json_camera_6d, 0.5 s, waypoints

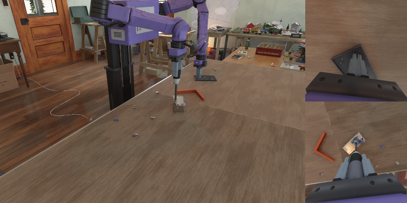R 118 -140 1023, 1 90 43, -54 37 -76, 34. L 331 -185 1508, 0 89 45, 66 -34 67, 2. Base. Camera 524, 0 -89 -45
{"right": {"position": [0.118, -0.140, 1.023], "rotation": [0.843, 0.227, -0.487, -0.537, 0.367, -0.759], "gripper": 0.034}, "left": {"position": [0.331, -0.185, 1.508], "rotation": [-0.755, -0.295, 0.585, 0.655, -0.340, 0.675], "gripper": 0.002}, "base": [0.000, 0.000, 0.000]}

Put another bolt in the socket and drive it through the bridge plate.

{"right": {"position": [0.117, -0.134, 1.025], "rotation": [0.843, 0.230, -0.485, -0.537, 0.373, -0.756], "gripper": 0.024}, "left": {"position": [0.331, -0.184, 1.508], "rotation": [-0.755, -0.296, 0.585, 0.655, -0.340, 0.675], "gripper": 0.000}, "base": [0.000, 0.000, 0.000]}
